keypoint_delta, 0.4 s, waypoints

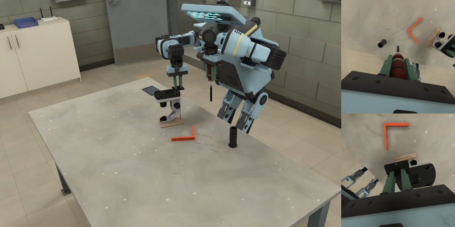R -2 719 1643, 0 100 0, -97 0 -23, 17. L 165 600 1470, 0 100 0, -54 0 84, 31. Base. Camera 983, -3 48 88, 100 6 0

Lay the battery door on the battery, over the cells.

R500500500495500499505500502 L500499500505500492495500509 B501462500
